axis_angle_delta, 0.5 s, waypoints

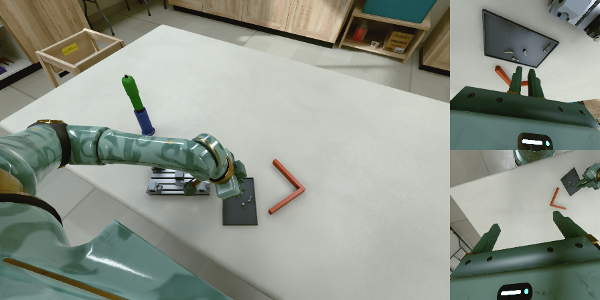R 369 -183 467, 1 0 -100, 0 100 0, 110. L 407 149 71, 38 -25 -89, 75 65 13, 14. Base. Camera 132 38 604, 53 31 -79, 50 -87 0

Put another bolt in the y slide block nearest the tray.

right position: 0.0 0.0 0.0; rotation: -0.73 0.68 -0.02 0.2
left position: -0.1 0.2 -1.0; rotation: -0.44 -0.15 0.88 26.8
base: 0.0 0.0 0.0
